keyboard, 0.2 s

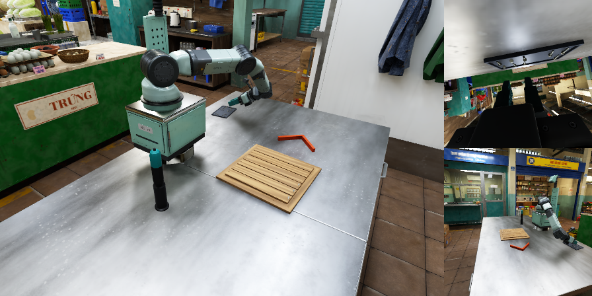R 72 592 1449, -78 50 38, -44 -1 -90, 24. Camera 649, 1 53 85, 100 -2 0

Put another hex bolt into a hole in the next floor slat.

> f10 w3 i1 j1
